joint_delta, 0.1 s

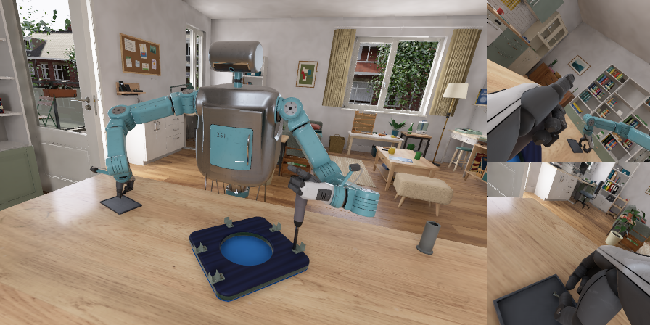R joints 78 51 -100 90 84 -104 -144, 373 -390 19, 2 -26 -97, -98 -21 3, 0, tips 18 35 107, 19 58 108, 7 43 74. L joints 25 36 9 77 127 -98 11, 427 289 246, -50 -86 5, -86 50 -6, 0, tips 65 -96 80, 22 -33 63, 5 -30 63. Torso joints 273. Base. Camera 1108 356 497, -91 -27 -30, -31 95 7

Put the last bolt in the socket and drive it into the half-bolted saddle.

R500499500499500499500499m500500500 L499496497489501497500500t500500500i499498498m500496495 B500500500
